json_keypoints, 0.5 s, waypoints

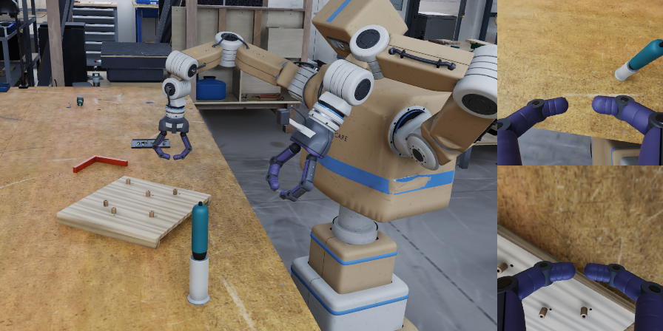R 409 -440 851, 6 -4 -100, -96 26 -6, 8, tips 0 -13 129, 0 12 130. L 427 321 1057, 53 0 -85, 0 -100 0, 23, tips 0 20 130, 0 -19 131. Base. Camera 838 1097 1440, -39 -85 -35, -92 40 5
{"right": {"points": [402.7, -435.3, 970.4, 422.8, -443.3, 851.6, 396.2, -436.0, 849.8], "thumb": [0.0, -12.7, 129.0], "index": [0.0, 11.6, 129.6]}, "left": {"points": [363.8, 321.1, 1158.9, 427.5, 299.5, 1057.2, 427.4, 342.3, 1057.1], "thumb": [0.0, 20.0, 129.8], "index": [0.0, -19.4, 130.7]}, "base": [0.0, 0.0, 0.000]}

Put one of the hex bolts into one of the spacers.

{"right": {"points": [392.4, -450.4, 970.6, 407.3, -455.5, 850.6, 378.2, -445.0, 850.5], "thumb": [0.0, -13.8, 129.6], "index": [0.0, 13.4, 130.6]}, "left": {"points": [363.8, 320.8, 1159.3, 427.5, 299.3, 1057.6, 427.4, 341.9, 1057.5], "thumb": [0.0, 19.9, 129.8], "index": [0.0, -19.3, 130.8]}}
